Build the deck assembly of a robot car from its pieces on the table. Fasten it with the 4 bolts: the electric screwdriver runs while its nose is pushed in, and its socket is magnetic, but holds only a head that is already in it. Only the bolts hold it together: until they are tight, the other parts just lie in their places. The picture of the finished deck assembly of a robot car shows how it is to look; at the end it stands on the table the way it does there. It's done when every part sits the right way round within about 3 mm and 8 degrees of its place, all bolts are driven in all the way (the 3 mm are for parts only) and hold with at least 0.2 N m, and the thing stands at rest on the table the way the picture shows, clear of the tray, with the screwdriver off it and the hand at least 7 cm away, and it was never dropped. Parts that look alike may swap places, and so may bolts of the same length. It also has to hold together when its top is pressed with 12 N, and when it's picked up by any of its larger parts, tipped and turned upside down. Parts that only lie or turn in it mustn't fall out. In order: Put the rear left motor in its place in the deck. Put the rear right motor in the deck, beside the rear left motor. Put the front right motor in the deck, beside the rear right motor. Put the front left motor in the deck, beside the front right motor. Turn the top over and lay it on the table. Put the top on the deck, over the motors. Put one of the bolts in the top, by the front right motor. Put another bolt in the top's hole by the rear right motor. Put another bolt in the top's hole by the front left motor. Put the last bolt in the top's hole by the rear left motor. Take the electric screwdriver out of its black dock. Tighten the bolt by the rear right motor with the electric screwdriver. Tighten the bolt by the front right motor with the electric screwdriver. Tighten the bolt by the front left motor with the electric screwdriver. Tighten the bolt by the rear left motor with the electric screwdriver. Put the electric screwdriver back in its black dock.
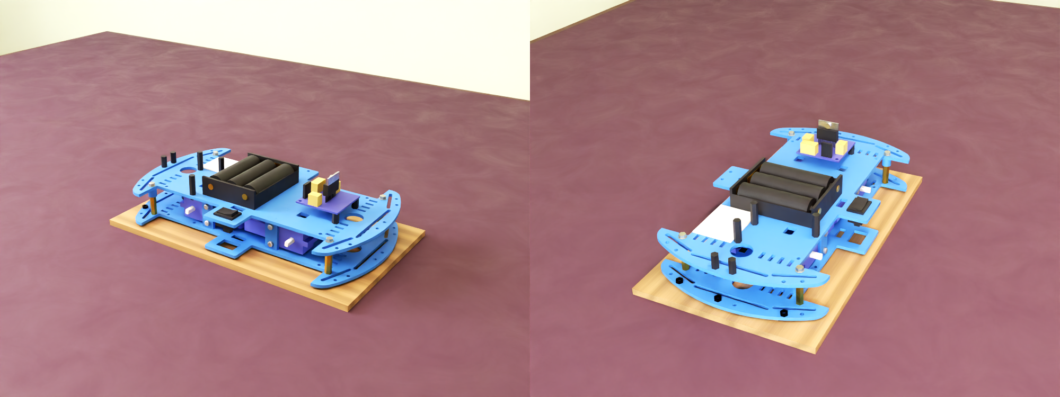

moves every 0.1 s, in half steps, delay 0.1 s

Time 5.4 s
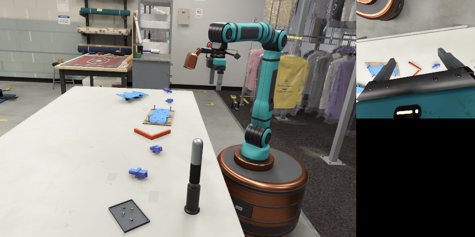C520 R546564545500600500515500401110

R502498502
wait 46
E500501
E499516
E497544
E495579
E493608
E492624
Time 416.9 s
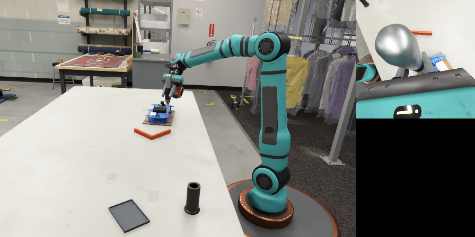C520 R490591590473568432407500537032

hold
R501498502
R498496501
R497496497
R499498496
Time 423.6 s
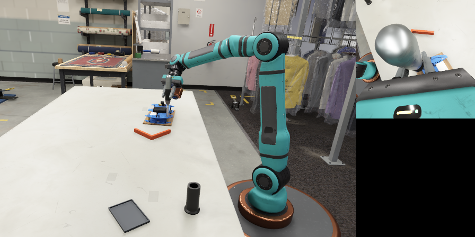C520 R491592590476568431406501533032

hold
hold
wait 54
R503488501
R502478506
R504468524
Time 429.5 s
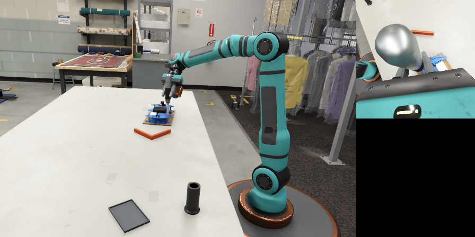C520 R490591590476568431406501533032

R506464547
R508464578501502502500
R509468605
R510474624
R511482632498504501500
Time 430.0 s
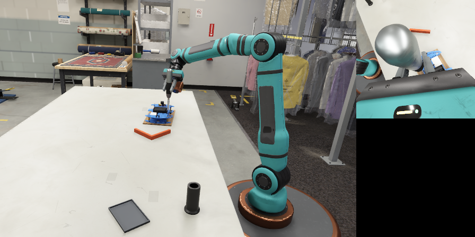C520 R491585601476569431406500534032

R511490636
R511496636500504500500
R511504626
R509512608500504500500
R508516583
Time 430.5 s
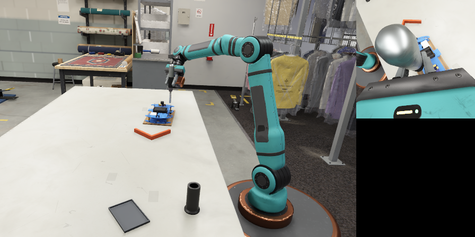C520 R493583628474568432407500536032

R507520557
R505520535
R503518518
R503512507
hold
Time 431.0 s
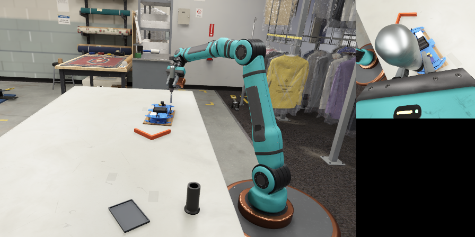C520 R494588640473568432407500537032

hold
hold
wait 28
R502498499
R502502499
R502504499
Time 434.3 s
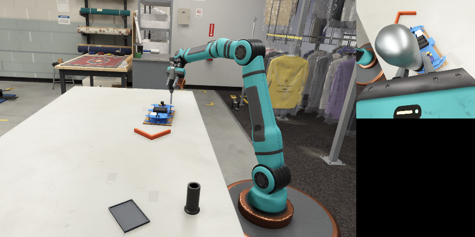C520 R494589640473568432407500537032

R502506499
R502504499
R502504499
R501502497
hold
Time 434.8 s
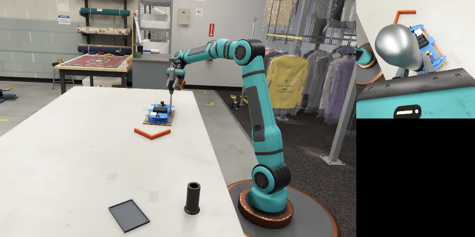C520 R494591640473568432407500537032

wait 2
R503500497
R506500498
hold
R504500500
R503500501
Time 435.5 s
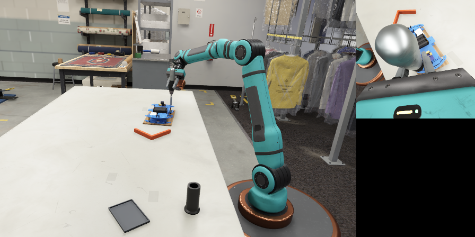C520 R494591640473568432407500537032

R501496502
R497496499
R499498496
hold
R503500497
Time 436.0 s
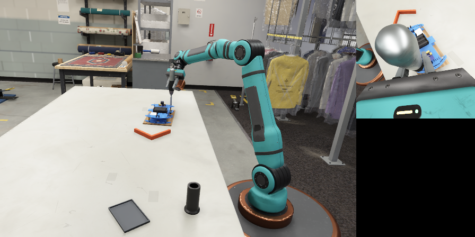C520 R493591641474568432407501537032

hold
R504502499
hold
R502504499
hold
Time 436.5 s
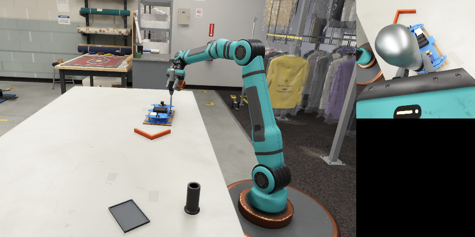C520 R494592640473568432407500537032

R501504497
R501504497
R501506497
hold
hold
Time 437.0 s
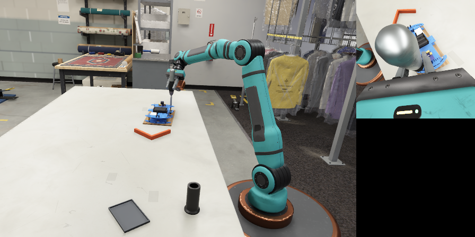C520 R494592640473568432407501537032

R502504499
hold
R502504499
R503504497
hold
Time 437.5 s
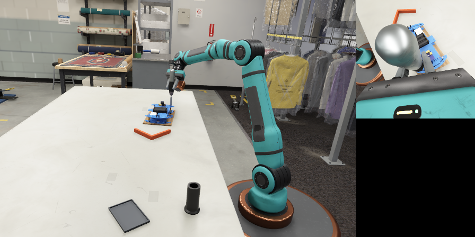C520 R494592641473568431407501537032

R501504497
hold
R501506497
hold
hold
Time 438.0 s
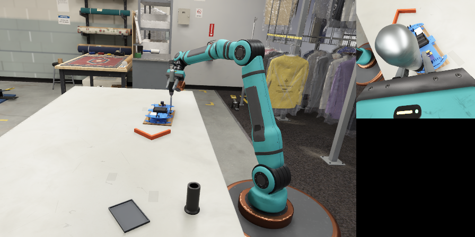C520 R494593640473568432407501537032

hold
hold
hold
hold
hold
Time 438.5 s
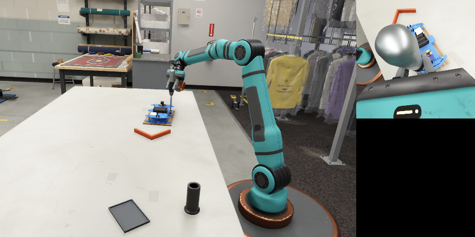C520 R494593640473568432407500537032

R501504497
hold
hold
hold
hold
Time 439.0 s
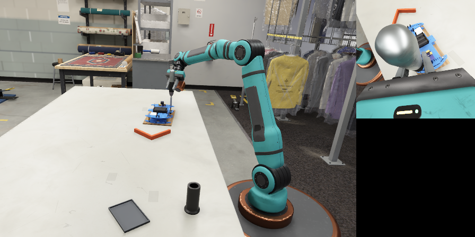C520 R494593640473568432407501537032

hold
hold
hold
hold
hold
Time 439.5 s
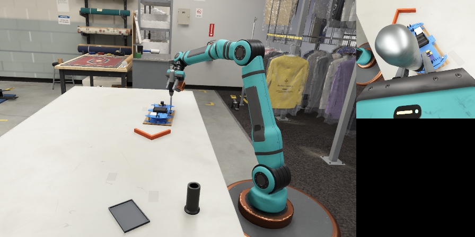C520 R494593640473568432407501537032

hold
hold
hold
hold
hold
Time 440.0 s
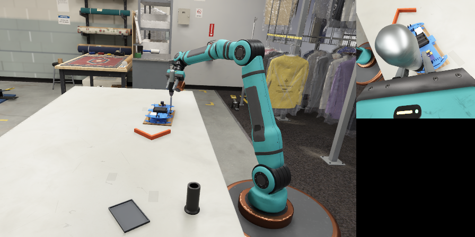C520 R494593640474568432407501536032

hold
hold
hold
hold
hold
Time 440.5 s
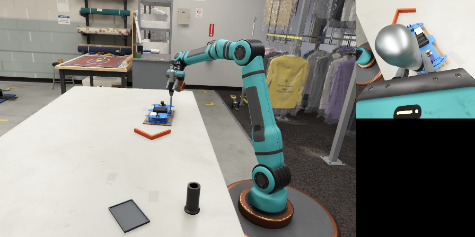C520 R494593640473568432407501537032

hold
hold
hold
hold
hold
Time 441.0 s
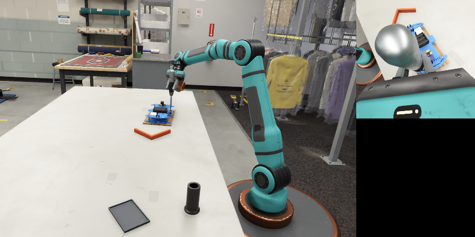C520 R494593640473568432407501537032

hold
R502500499500498500500
R504496499500494500500
R504492499500492500500
R503492497
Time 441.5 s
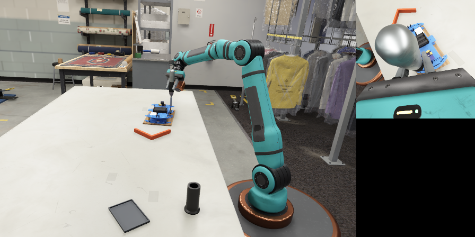C520 R494593640474568431407501536032

R503492497501496502500
R503492497
R501490497
R501488497
R502486499
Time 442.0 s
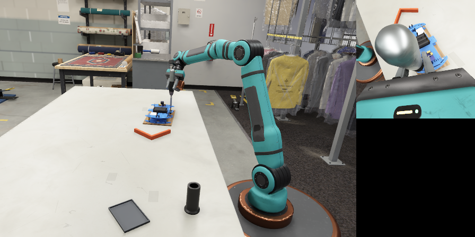C520 R494592640476568431406500533032

R504484499
R504486499
hold
hold
hold
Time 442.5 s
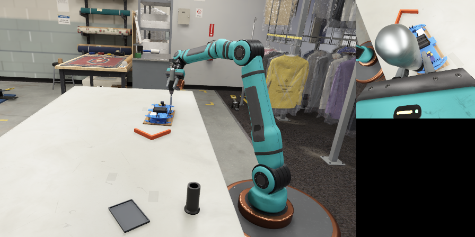C520 R494591640476568431406500533032

hold
hold
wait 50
R500490500
R497480499
R485472499
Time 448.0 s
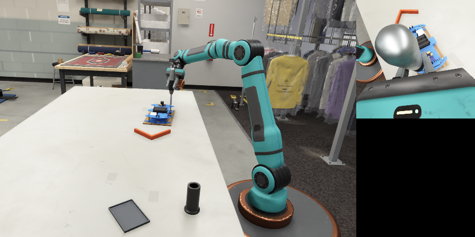C520 R494590640476568431406500533032

R464466500500502500500
R437466503
R411470506500504500500
R398482505500504500500
R400496504501506502500
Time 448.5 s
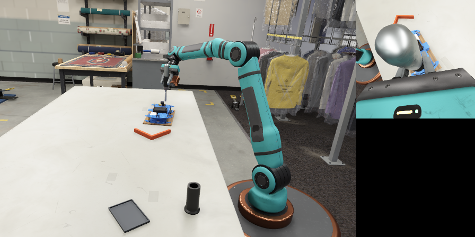C520 R483585641475568431406501534032

R418506503
R443514502501504502500
R466516500
R483516500
R493510498
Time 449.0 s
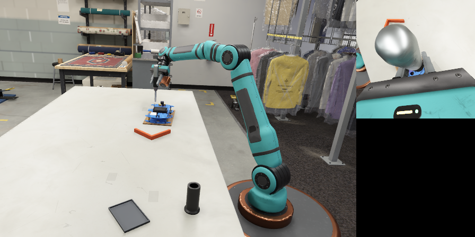C520 R469588642473568432407500536032

hold
hold
hold
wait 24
R504498499
R504502500
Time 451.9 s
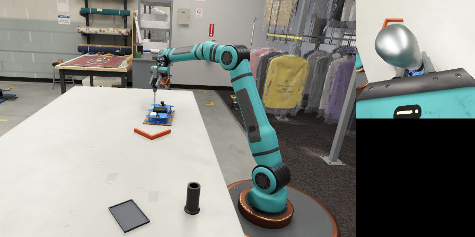C520 R468589642473568432407500537032

R504504500
R503504501
R502504499
R502502499
R502500499
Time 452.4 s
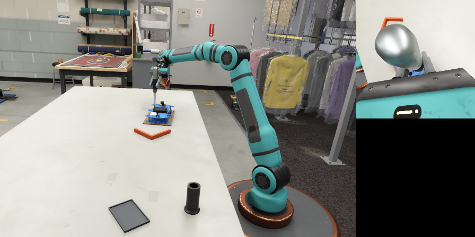C520 R468591642473568432407500537032

R500498500
R499500498
R500500496
R505500496
hold
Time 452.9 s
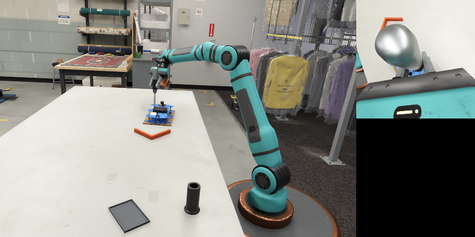C520 R468591642474568432407500537032

R506498500
R504496500
R503496503
R501496502
R498496501
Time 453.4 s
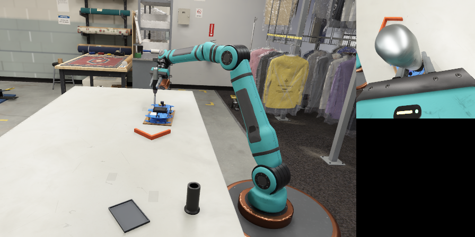C520 R468591642473568432407500537032

R499496496
R500498496
R503500497
R504500499
R502502499
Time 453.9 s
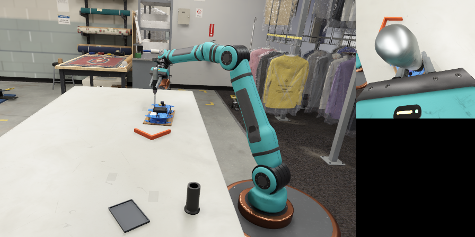C520 R468591642473568432407500537032

R502504499
hold
R502504499
hold
R502504499
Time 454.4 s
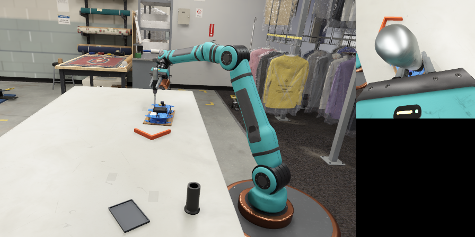C520 R468592642473568432407500536032

R502504499
R502506499
hold
hold
R502504499
